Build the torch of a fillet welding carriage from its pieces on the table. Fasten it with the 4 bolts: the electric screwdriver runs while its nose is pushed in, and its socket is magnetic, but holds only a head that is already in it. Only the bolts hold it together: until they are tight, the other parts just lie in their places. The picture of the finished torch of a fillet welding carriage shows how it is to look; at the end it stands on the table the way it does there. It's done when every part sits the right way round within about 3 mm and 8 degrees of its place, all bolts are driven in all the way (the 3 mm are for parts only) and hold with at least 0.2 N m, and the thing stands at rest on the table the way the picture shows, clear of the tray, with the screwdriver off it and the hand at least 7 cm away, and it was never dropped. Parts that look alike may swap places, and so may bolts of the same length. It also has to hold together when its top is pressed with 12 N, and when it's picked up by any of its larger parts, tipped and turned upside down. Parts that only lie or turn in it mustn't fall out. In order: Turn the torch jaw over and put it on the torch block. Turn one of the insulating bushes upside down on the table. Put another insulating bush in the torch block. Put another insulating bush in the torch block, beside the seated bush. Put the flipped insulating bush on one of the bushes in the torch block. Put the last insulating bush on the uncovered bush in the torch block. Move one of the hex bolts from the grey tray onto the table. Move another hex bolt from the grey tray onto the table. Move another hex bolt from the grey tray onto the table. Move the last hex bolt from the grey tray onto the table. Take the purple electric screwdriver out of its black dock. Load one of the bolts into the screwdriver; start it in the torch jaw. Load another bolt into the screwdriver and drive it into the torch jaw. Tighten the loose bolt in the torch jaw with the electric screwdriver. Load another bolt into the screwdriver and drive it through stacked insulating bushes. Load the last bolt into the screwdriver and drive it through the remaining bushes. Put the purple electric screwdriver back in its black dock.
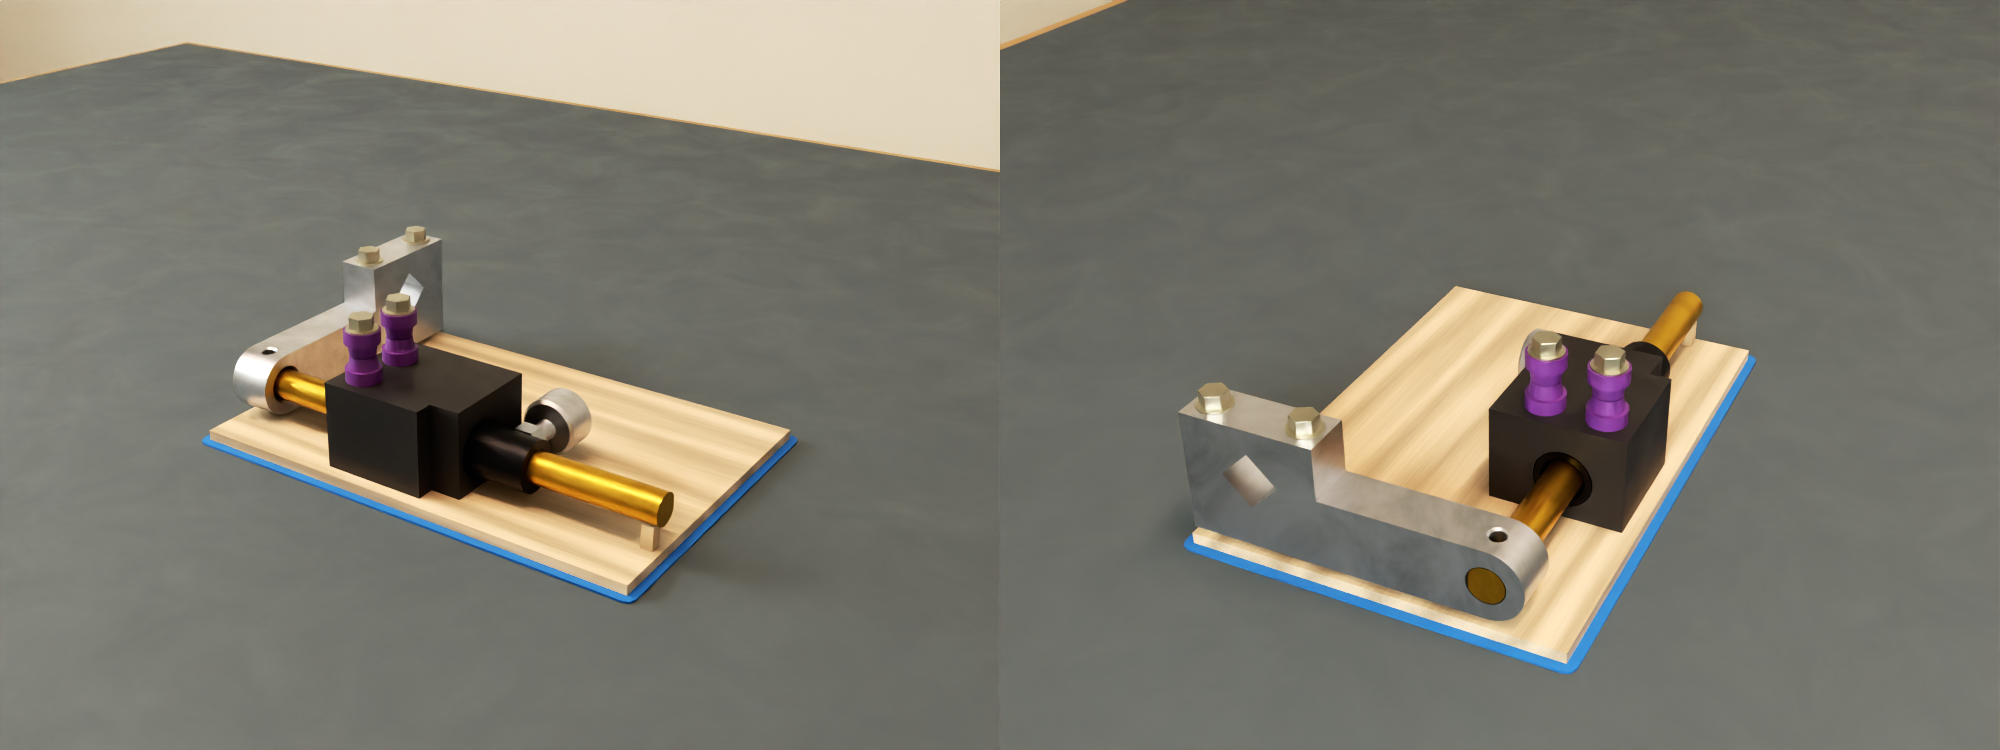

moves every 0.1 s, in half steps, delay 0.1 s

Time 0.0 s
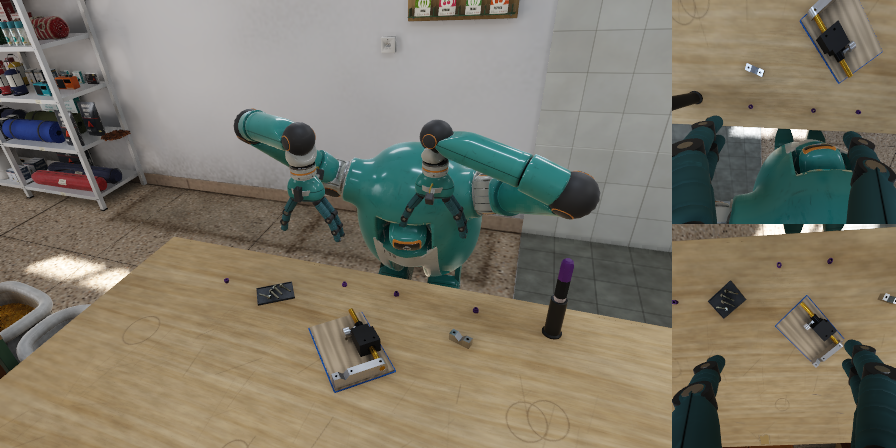C532 R473648481500600500593500462126t500425646i512574647m488574647e434602543 L548655484500600500407500538126t500575645i512426647m488426647e608617446

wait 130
R500496500 L500496500
R500484502e500486502 L500484502e488502492
R500468502498500500500e500474502 L500470502498500500500
R500454502e498464500 L500458502e485480495
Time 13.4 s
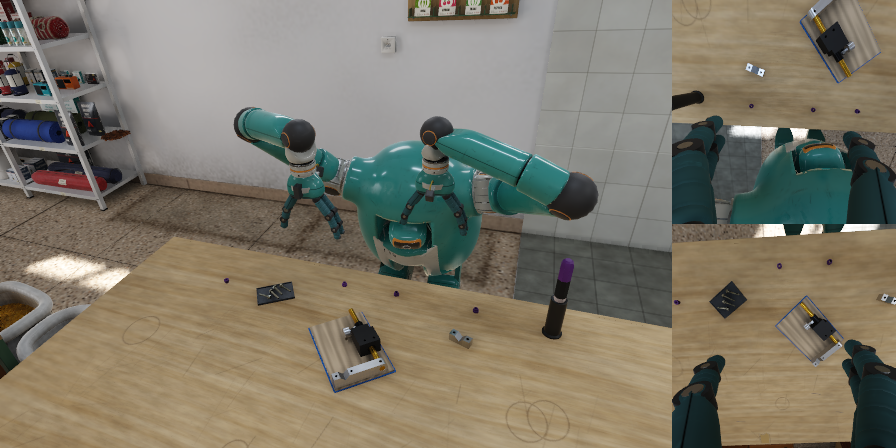C532 R473644481500600499593500462126t500425646i512574647m488574647e434599544 L548651485499600500407500538126t500575645i512426647m488426647e607616445

R503444504498500500500e495464493 L502446502498500500500
R503430506496500503500e491462494 L500438502
R507400517491500504500e499434516 L500434502498500500500e498450511
R512374532483500507500e513402546 L501434504e496452511
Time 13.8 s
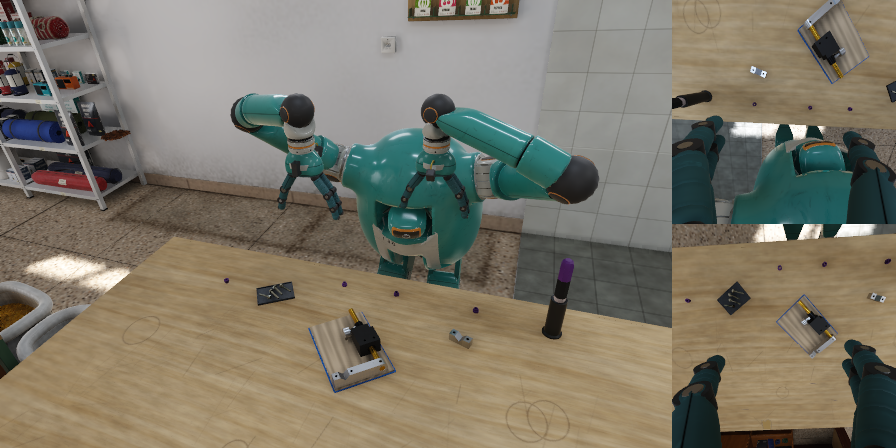C532 R474627483498600495593500462126t500425646i512574647m488574647e434590545 L548637485499600498407500538126t500575645i512426647m488426647e606606447

R518364543479500508500e518390564 L501438504e508448519
R522370551479500508500e519392568 L500444502e513452526
R519390549481500508500e514406564 L500458498e513468526
R516418540485500507500e510428551 L499474496502500500500e508486523
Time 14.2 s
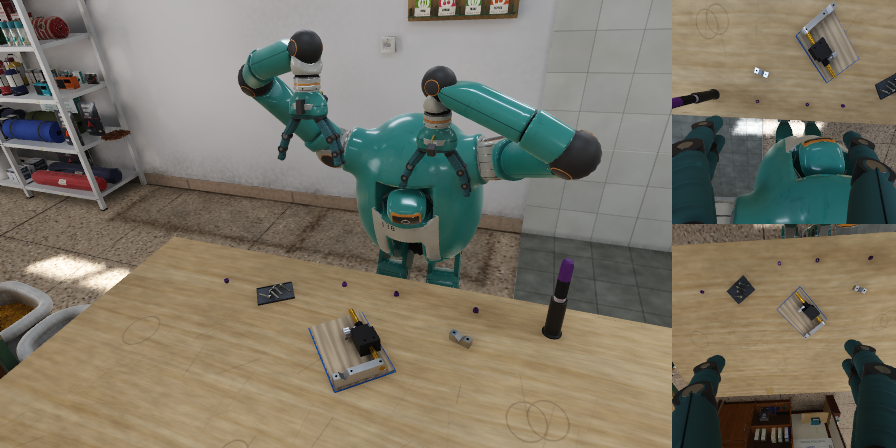C532 R477602492493598481593500462126t500425646i512574647m488574647e440574557 L548626486499600498407500538126t500575645i512426647m488426647e607598450

R508452523491500504500e502452532 L497490494504500499500e503506518
L497504493e500518510
R500502500e496494499 L497508494
L500504498500500498500
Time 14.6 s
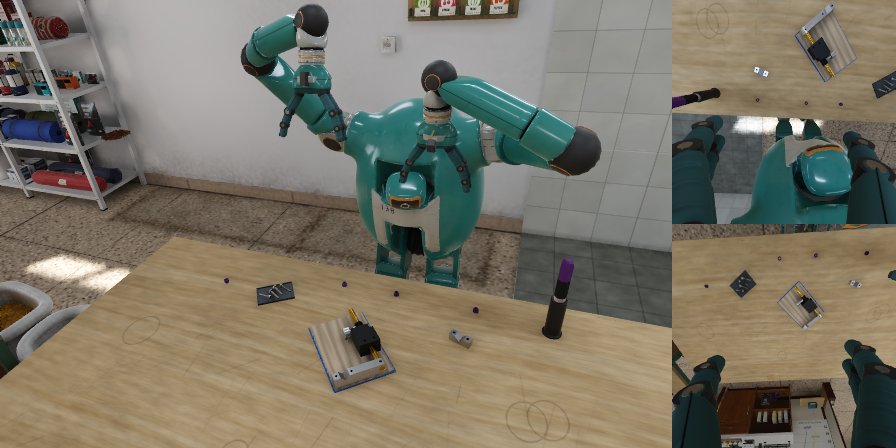C532 R479593496490596475593500462126t500425646i512574647m488574647e442563566 L547624484499600500408499538126t500575645i512426647m488426647e608597453

hold
hold
hold
hold
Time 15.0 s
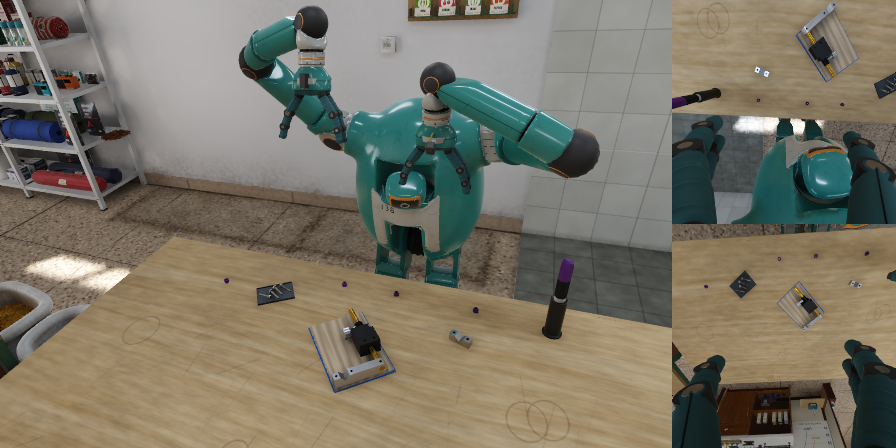C532 R479593496490597476593500462126t500425646i512574647m488574647e441564564 L547624484500600500407500538126t500575645i512426647m488426647e607598453

E499500
E486498
R500498500 E466494
E452492
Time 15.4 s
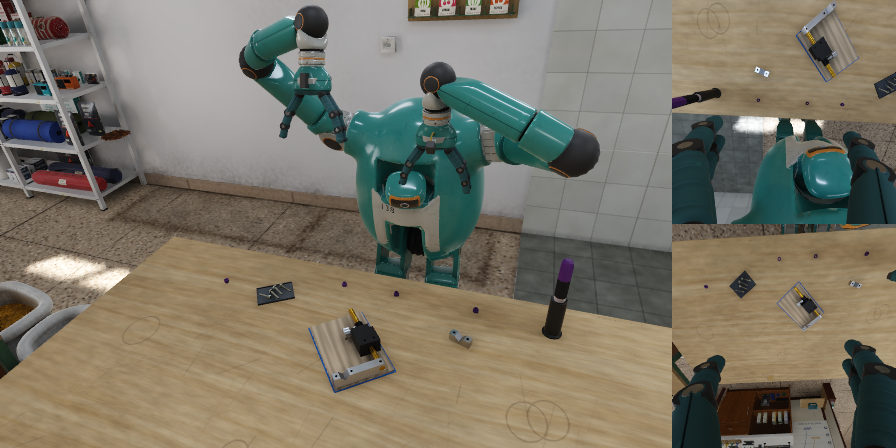C532 R479593496490597476593500462126t500425646i512574647m488574647e441564564 L547624484500600500407500538126t500575645i512426647m488426647e607598453

E457493
hold
hold
hold
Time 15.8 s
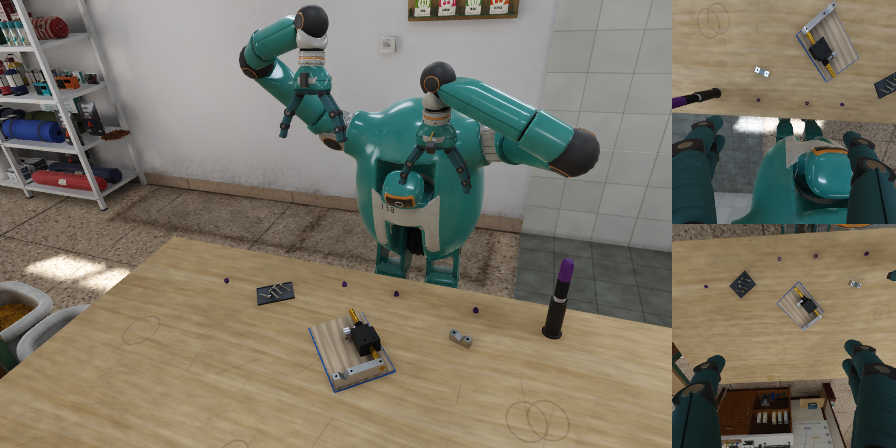C532 R479593496490596476593500462126t500425646i512574647m488574647e441564564 L548624484500600500407500538126t500575645i512426647m488426647e607598453

hold
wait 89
E500501
E500516
E500544
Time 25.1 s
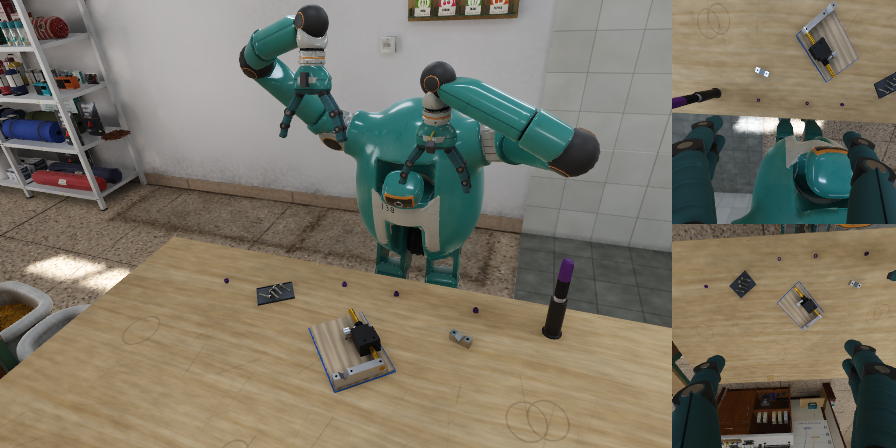C532 R479593496490596475593500462126t500425646i512574647m488574647e441564565 L548624484500600500407500538126t500575645i512426647m488426647e607597453

E500572
E500585
E500576
E500549
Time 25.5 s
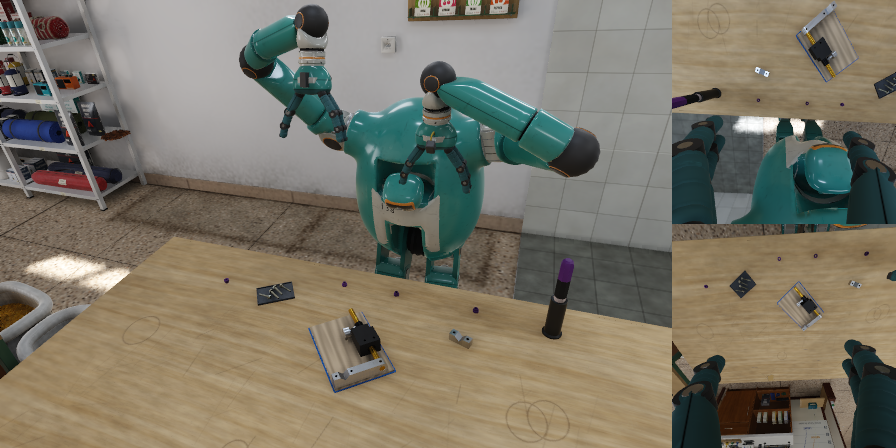C532 R479593496490596475593500462126t500425646i512574647m488574647e441564565 L548624484500600500407500538126t500575645i512426647m488426647e607597453

hold
hold
hold
hold
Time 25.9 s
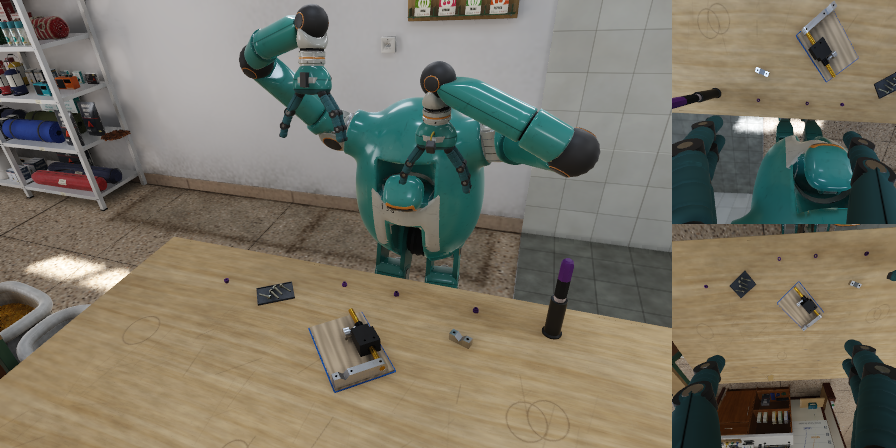C532 R479593496490596475593500462126t500425646i512574647m488574647e441564565 L548624484500600500407500538126t500575645i512426647m488426647e607597453

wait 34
E500491
E500468
E500439
E500418
E500418
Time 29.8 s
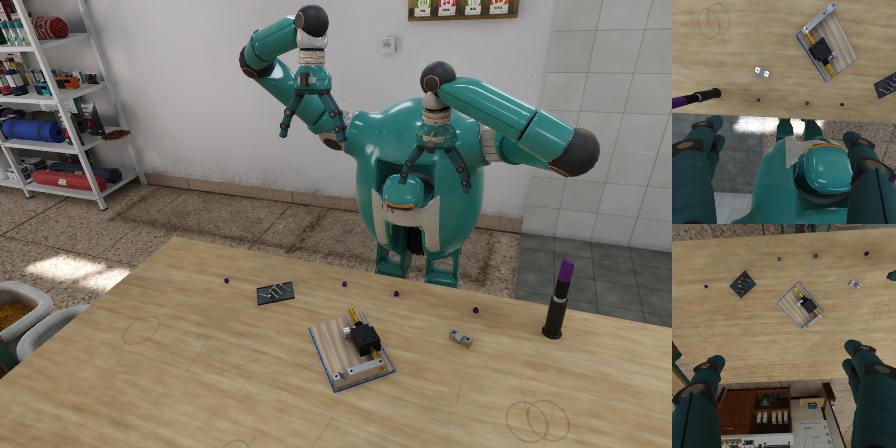C532 R479593496490596475593500462126t500425646i512574647m488574647e441564565 L548624484500600500407500538126t500575645i512426647m488426647e607597453

E500440
hold
hold
hold
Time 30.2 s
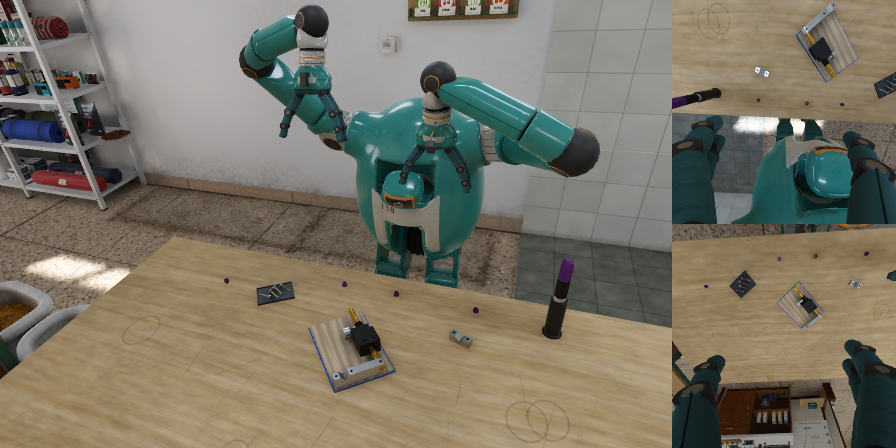C532 R479593496490596475593500462126t500425646i512574647m488574647e441564565 L548624484500600500407500538126t500575645i512426647m488426647e607597453

hold
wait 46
B500497500
B500492500
B500487500
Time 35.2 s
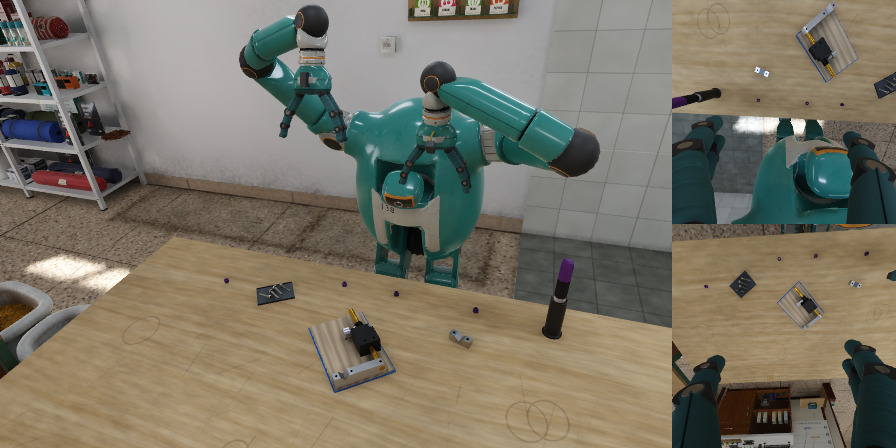C532 R479593496490596476593500462126t500425646i512574647m488574647e440564565 L547624484500600500407500538126t500575645i512426647m488426647e606597453

B500482500
B500478500
B500475500
B500472500
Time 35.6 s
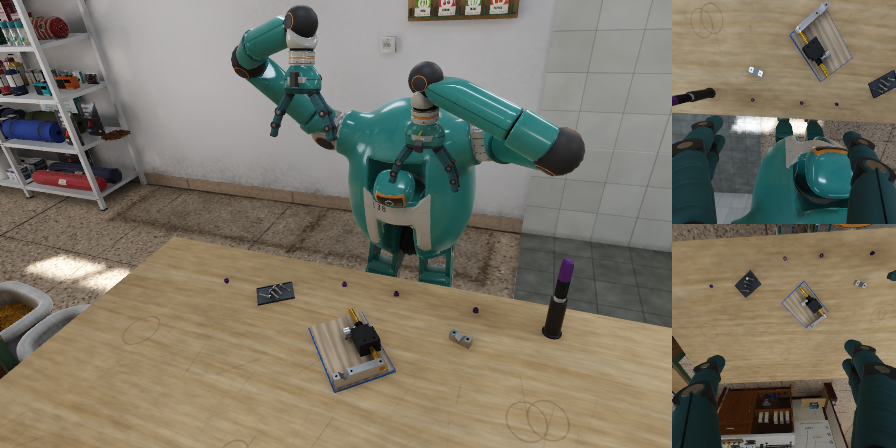C532 R472593499490596475593500462126t500425646i512574647m488574647e434564567 L540624487500600500407500538126t500575645i512426647m488426647e600597456

B500469500
B500467499
B500465499
B500464500
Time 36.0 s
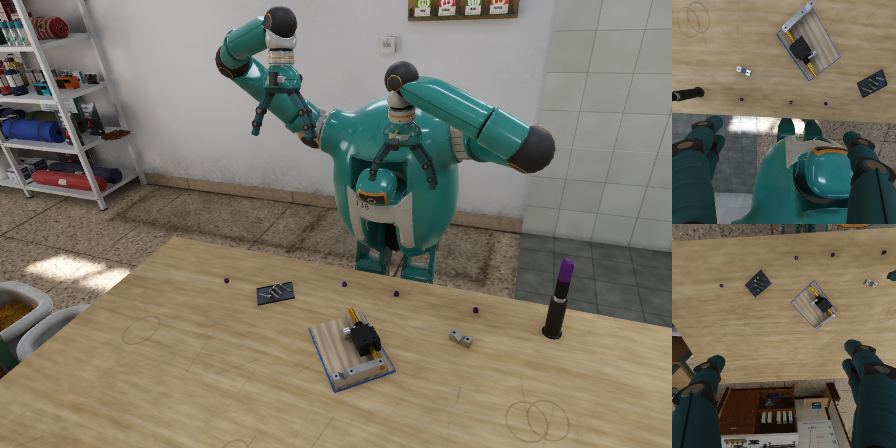C532 R459593504490596475593500462126t500425646i512574647m488574647e422564573 L528624492500600500407500538126t500575645i512426647m488426647e588597461

B500463500
B500463500
B500464500
B500465500
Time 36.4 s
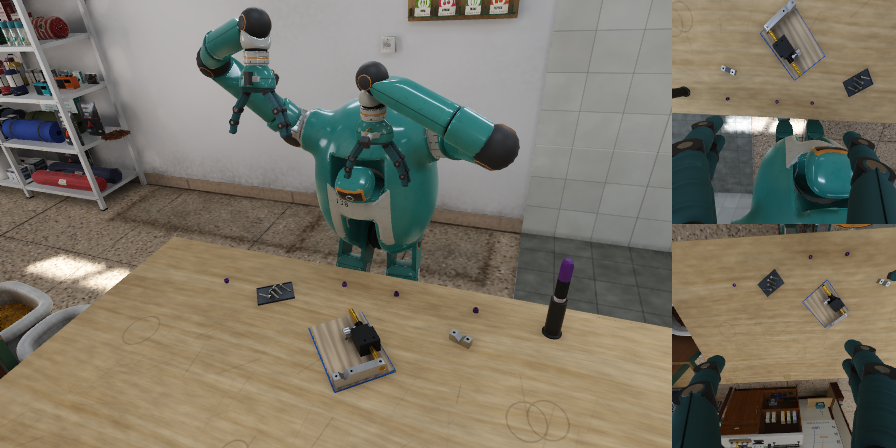C532 R444593510490596475593500462126t500425646i512574647m488574647e407564579 L513624499500600500408500538126t500575645i512426647m488426647e572597467

B499467500
B499469500
B500472500
B500476499
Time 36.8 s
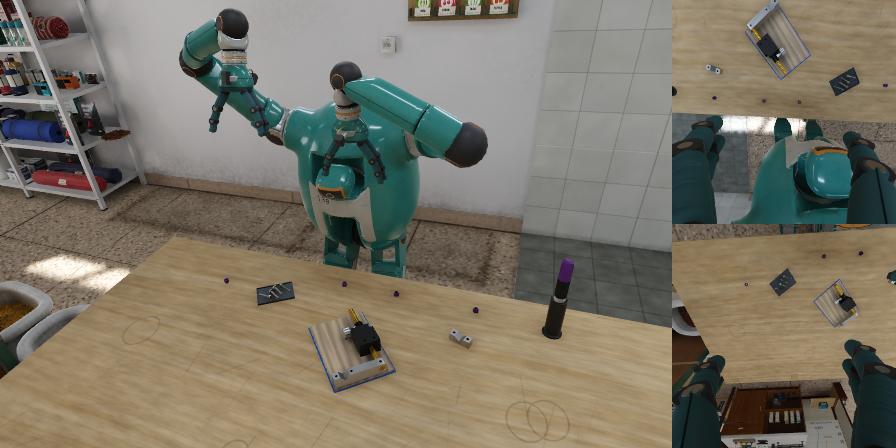C532 R430593516490596475593500462126t500425646i512574647m488574647e393564585 L499624504500600500408500538126t500575645i512426647m488426647e559597473

R501500497 B500480499
B500483500
B500487500
B500492500
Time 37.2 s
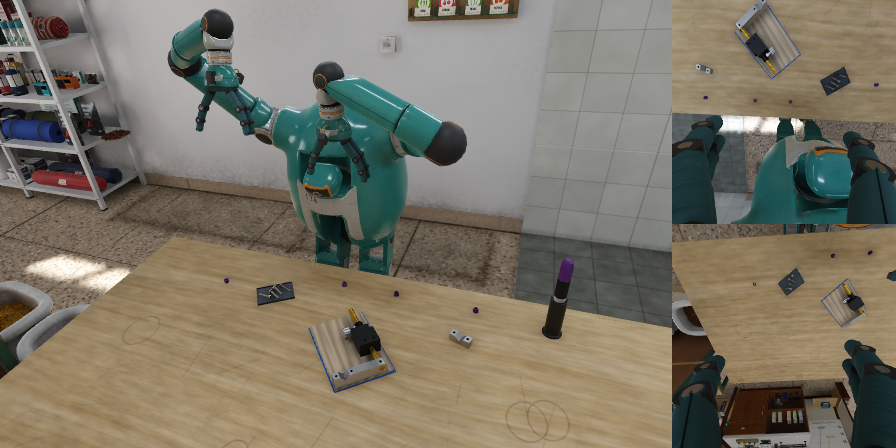C532 R421593520490596475592500462126t500425646i512574647m488574647e384564588 L490624508500600500408500538126t500575645i512426647m488426647e550597476

hold
hold
hold
hold
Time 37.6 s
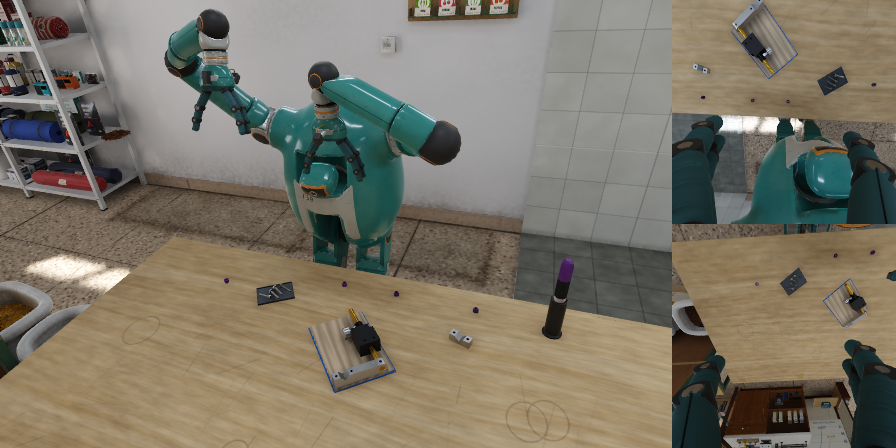C532 R420593521490596475592500462126t500425646i512574647m488574647e382564589 L488624509500600500408500538126t500575645i512426647m488426647e548597477

hold
hold
hold
hold
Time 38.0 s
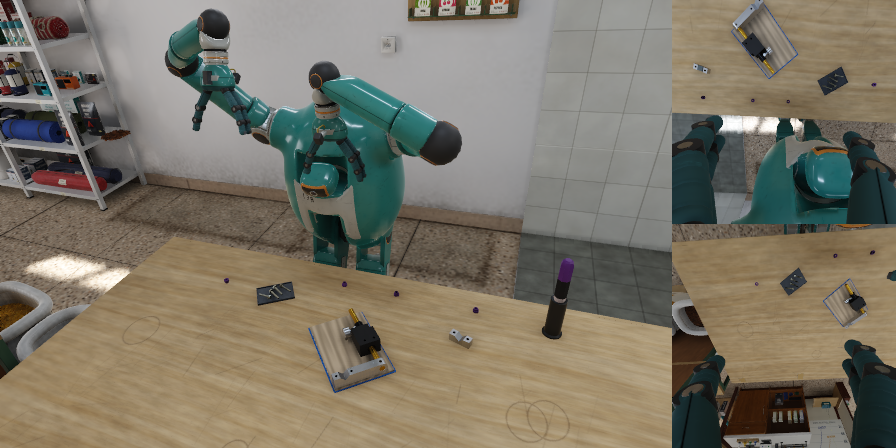C532 R420593521490596475592500462126t500425646i512574647m488574647e382564589 L488624509500600500408500538126t500575645i512426647m488426647e548597477

hold
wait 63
Lt500499500i500501500m500501500
L504504498500498500500t500491500i500509500m500509500
L507510495500496500500t500488500i500512500m500512500e519498503
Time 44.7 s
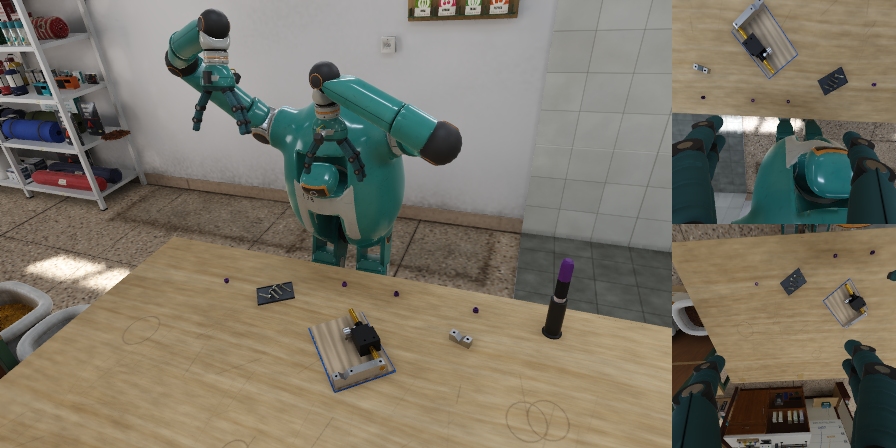C532 R420593521490596475592500462126t500425646i512574647m488574647e382564589 L489624509500600500408500538126t500574646i512427647m488427647e548597477

L517524489502492499500t500489500i500511500m500511500e542494507
L531540481504486498500t500492500i500511500m500511500e566492514
L542554472506480498500t500493500i500511500m500511500e585494521
L550562464506476500500t500494500i500511500m500511500e593504526
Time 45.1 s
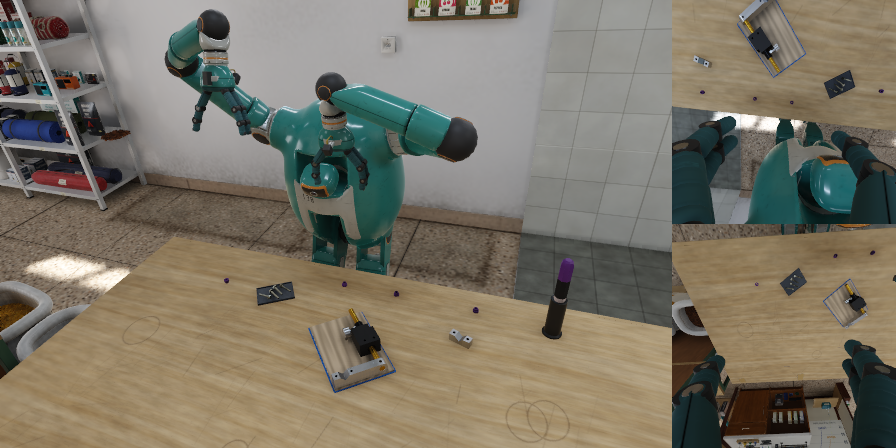C532 R420593520490596475592500462126t500425646i512574647m488574647e382564589 L495633504501600503404500528099t500560646i512444647m488444647e562596480

L554570463506474500500t500494500i500511500m500511500
L556572462506474500500t500494499i500511496m500511496
L556568462506474500500t500493499i500511492m500511492
L556570464506474500500t500492500i500513486m500513486
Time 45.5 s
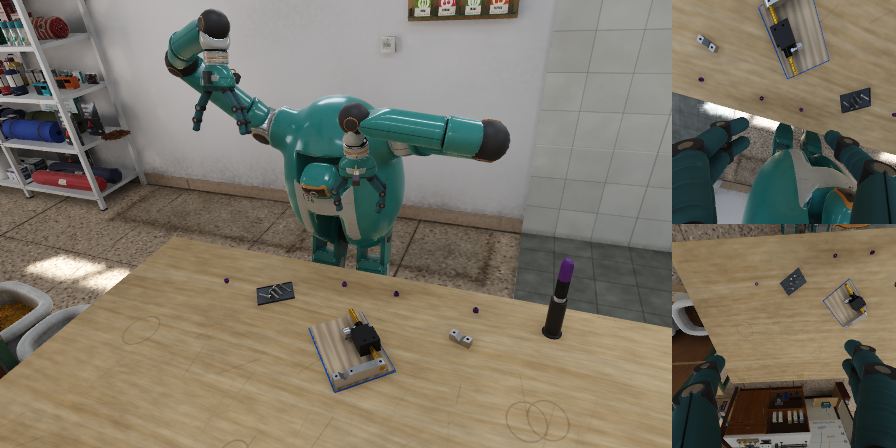C532 R420593520490596475593500462126t500425646i512574647m488574647e382564589 L507648496500600508400500508076t500552645i512459643m488459643e580603486

L556570464506472500500t500491497i500512487m500512487
L556568462506472500500t500491494i500509492m500509492
L555570460506474500500t500491490i500503496m500503496
L554572458506474500500t500487487i500502499m500502499
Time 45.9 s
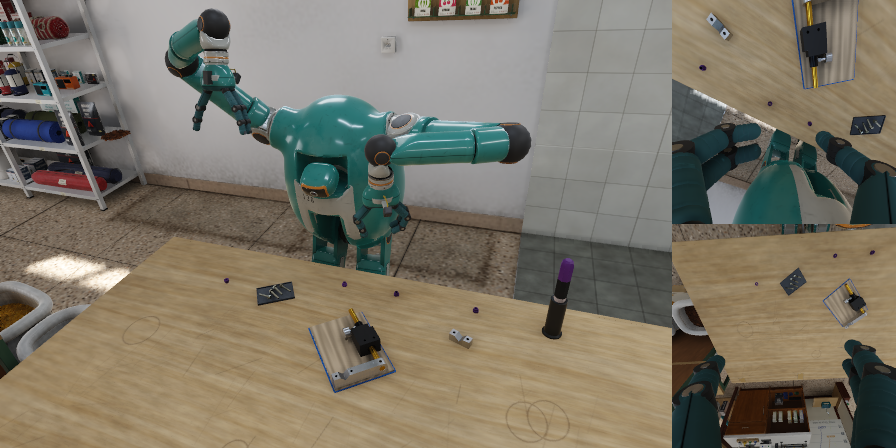C532 R420593521490596475593500462126t500425646i512574647m488574647e382564589 L519664488498599514401500487052t500540640i512471631m488471631e594608494

L553572461505474502500t500489490
L556572462505474502500t500491499i500505499m500505499
L556570462505472502500t500492502i500511496m500511496
L554568463505472502500t500485498i500516494m500516494
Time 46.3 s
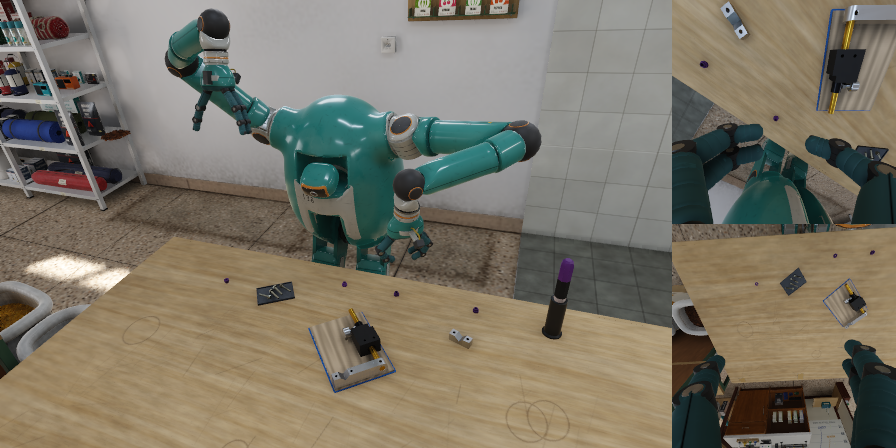C532 R420593521490596475592500462126t500425646i512574647m488574647e382564589 L530678480494598517405500470038t500529632i512473630m488473630e600610500

L554568463505474502500t500486493i500512495m500512495
L554568463505474502500t500506497i500491503m500491503
L554568463505474502500i500487505m500487505
L556568462505472502500
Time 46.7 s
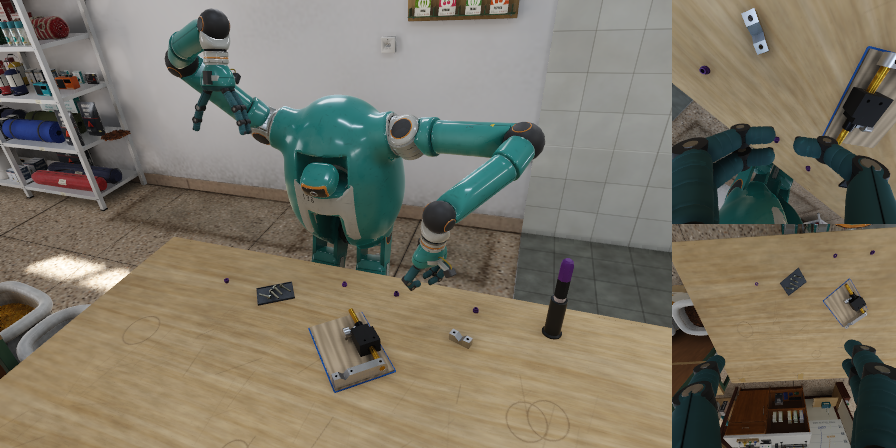C532 R420593521490596475592500462126t500425646i512574647m488574647e382564589 L543695471488597521414500449030t500525629i512477629m488477629e604613504

L555568464504472505500
L555572466504474505500
L553568467503476503500
L547560467503478503500
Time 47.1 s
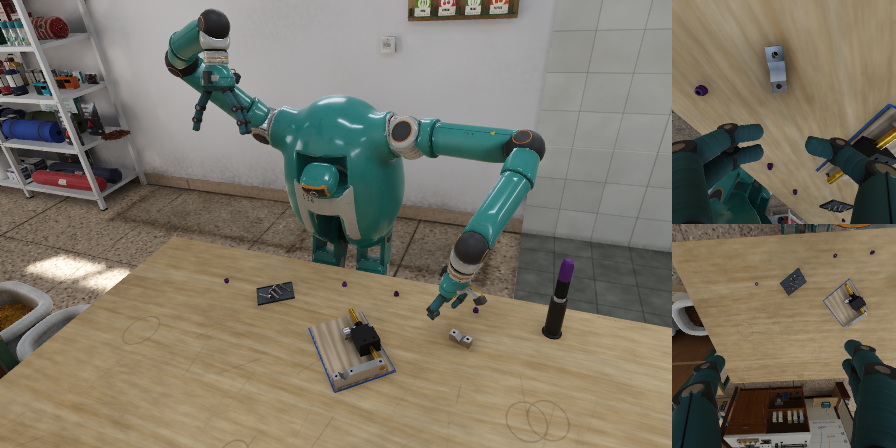C532 R420593521490596475592500462126t500425646i512574647m488574647e382564589 L554708464481596522425500434040t500529629i512472630m488472630e605617504

L535550475502482504500
L524542484501488502500
L512530493500494500500
L503520497
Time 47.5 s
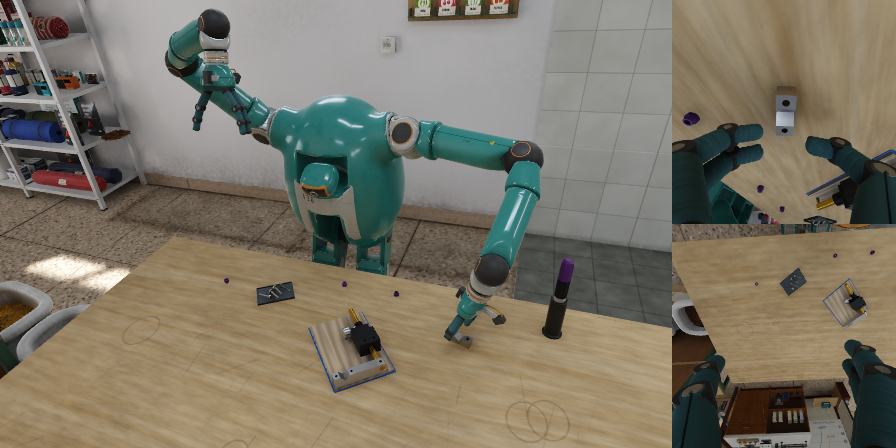C532 R420593521490596475592500462126t500425646i512574647m488574647e382564589 L561719459477595521433500426040t500530630i512472630m488472630e604623503

L500512500
hold
hold
hold
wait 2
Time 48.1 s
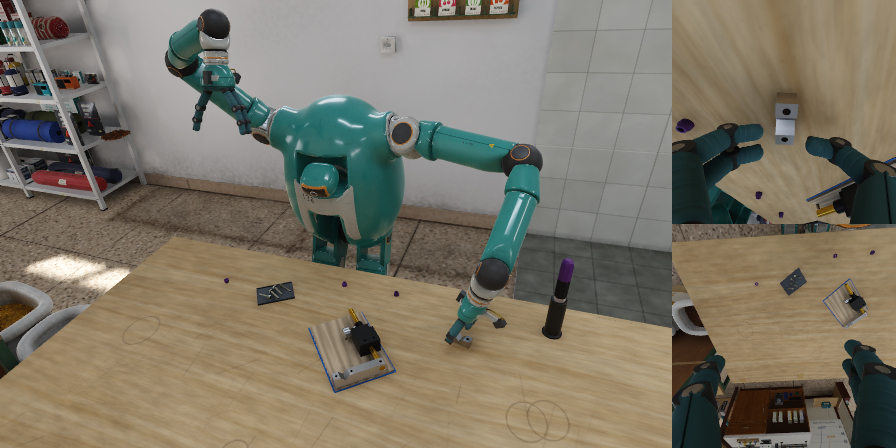C532 R420593521490596475592500462126t500425646i512574647m488574647e382564589 L561721459477595521433500426040t500530630i512472630m488472630e604625503

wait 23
L502502499
L502506499
L502510499
L501512497
L501512497
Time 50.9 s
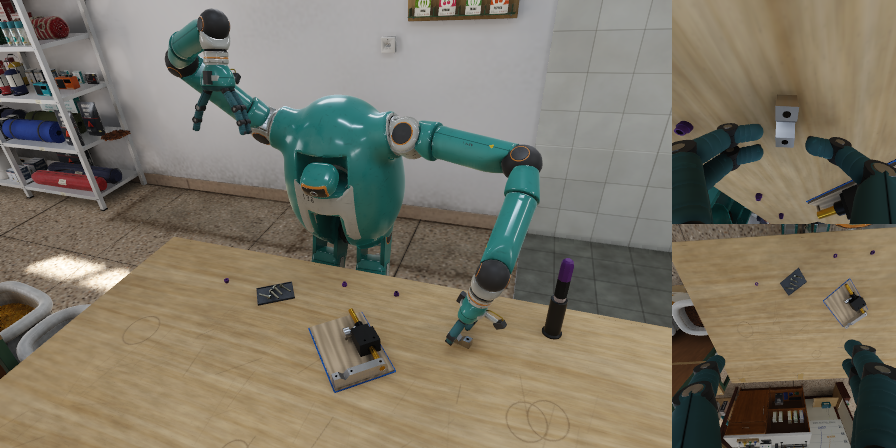C532 R420593521490596475592500462126t500425646i512574647m488574647e382564589 L561723459477595521433500426040t500530630i512472630m488472630e604626502

L501510497
L502510499
L500510500
L500510500
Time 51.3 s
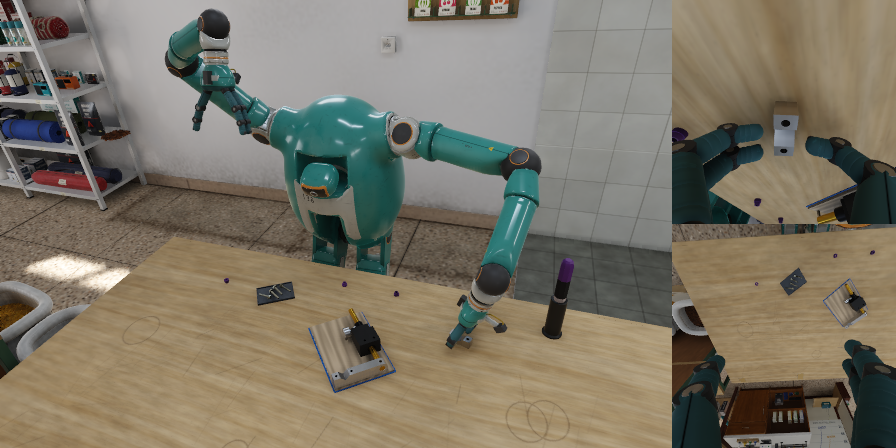C532 R420593521490596475592500462126t500425646i512574647m488574647e382564589 L561725459477595521433500426040t500530630i512472630m488472630e603628502

L500510500
L499508498
L499506498
L500506500
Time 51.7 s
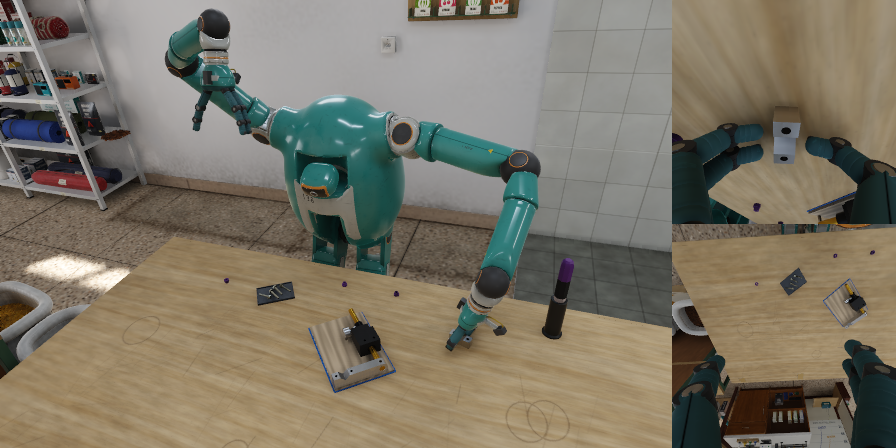C532 R420593521490596475592500462126t500425646i512574647m488574647e382564589 L561727459477595521433500426040t500530630i512472630m488472630e603629502

L500506500
L500500500
hold
hold
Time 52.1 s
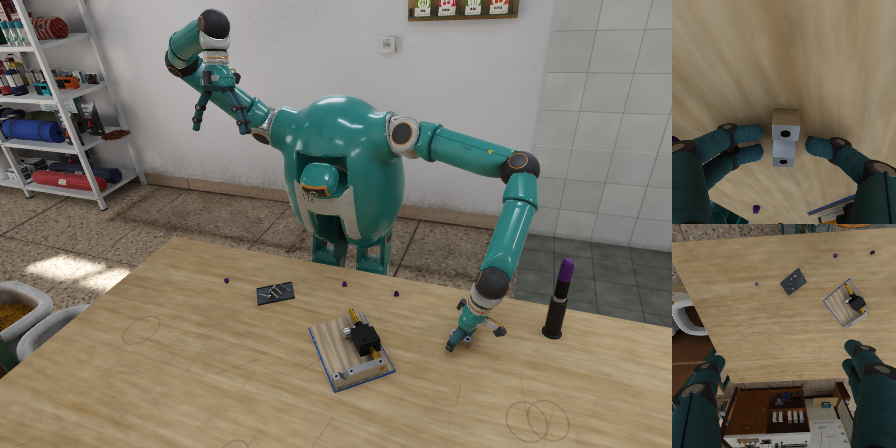C532 R420593520490596476592500462126t500425646i512574647m488574647e382564589 L561727459477595521433500426040t500530630i512472630m488472630e603629502

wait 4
Li500499501
hold
Lt500494500i500505500m500505500
hold
Li500505500m500505500
Li500505500m500505500
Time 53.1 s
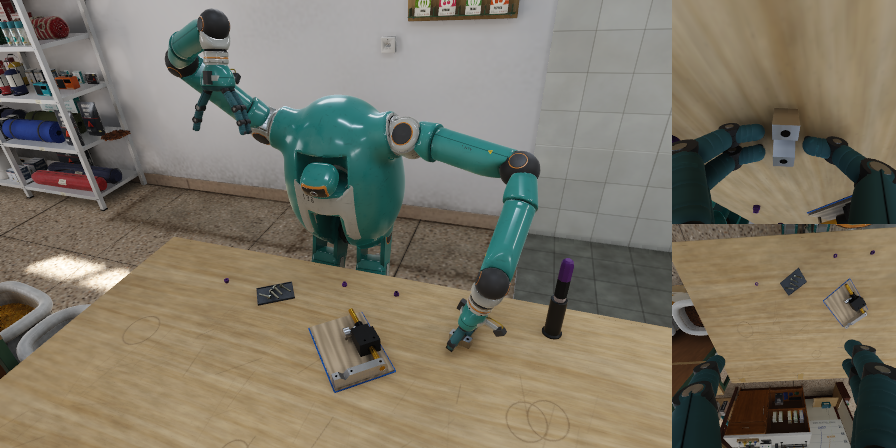C532 R420593521490596475592500462126t500425646i512574647m488574647e382564589 L561727459477595521433500426032t500525630i512476630m488476630e603629502

Lt500498500i500505500m500505500
Lt500498500i500505500m500505500
Lt500497500i500505500m500505500
Lt500496500i500505500m500505500
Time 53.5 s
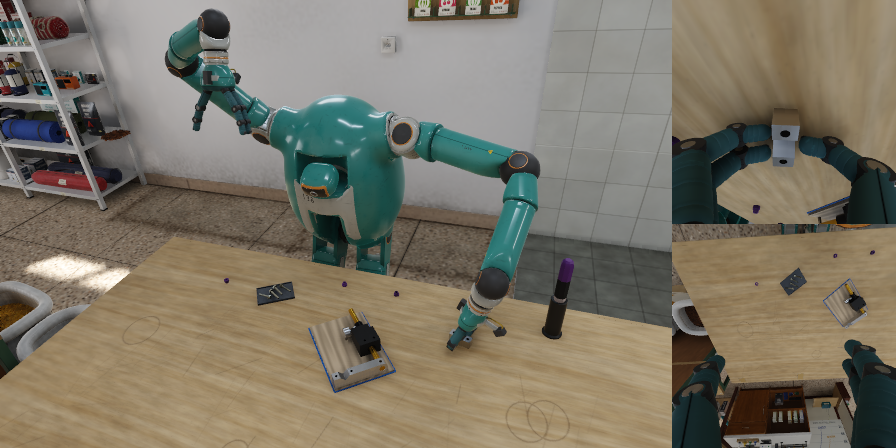C532 R420593521490596475592500462126t500425646i512574647m488574647e382564589 L561727459477595521433500426025t500523630i512480630m488481630e603629502

Lt500496500i500505500m500505500
Lt500496500i500505500m500505500
Lt500500499i500501500m500501500
L499500498t500498497i500502498m500502498
